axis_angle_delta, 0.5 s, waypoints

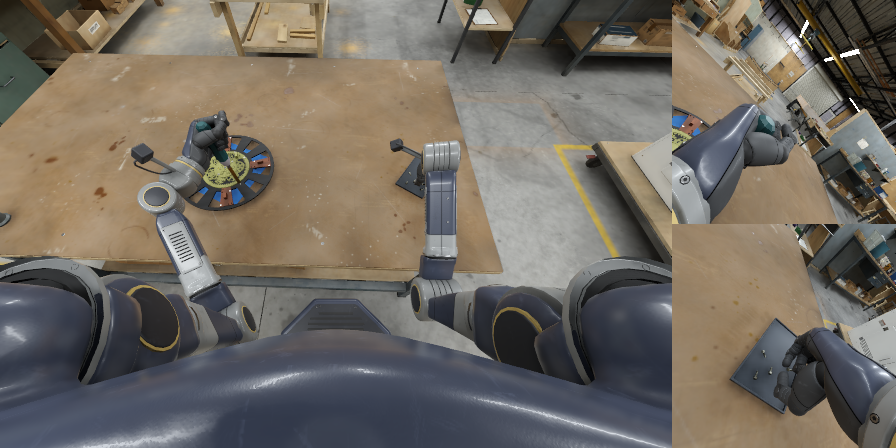R 530 -261 784, 0 0 -100, 86 -51 0, 1, tips 17 35 106, 19 58 108, 6 43 74, -10 40 66, -21 39 60. L 543 240 979, 51 -86 1, -86 -51 -9, 0, tips 34 -65 102, 20 -40 66, 5 -39 66, -9 -33 62, -22 -32 59. Base. Head 0 64. Camera 96 1 1350, 44 0 -90, 0 -100 0

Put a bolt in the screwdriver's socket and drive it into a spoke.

right position: 0.0 0.0 0.0; gripper: 0.0; thumb: 0.0 0.0 0.0; index: 0.0 0.0 0.0; middle: 0.0 0.0 0.0; ring: 0.0 0.0 0.0; little: 0.0 0.0 0.0
left position: 0.0 0.0 -0.9; rotation: 0.11 -0.45 -0.89 0.6; thumb: -0.1 -0.2 -0.2; index: 0.1 -0.7 -1.1; middle: 0.0 -0.7 -1.0; ring: -0.1 -1.1 -0.8; little: 0.0 -0.9 -1.2
base: 0.0 0.0 0.0
head: -0.1 -0.1
